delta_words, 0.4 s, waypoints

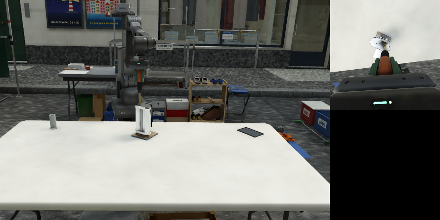R -147 395 1796, 0 100 1, -100 0 4, 29. Base. Camera 1518, 1 31 95, 100 -2 0

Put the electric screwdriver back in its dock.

R down 4 away 1 tipaway 0 close 29 B500500500
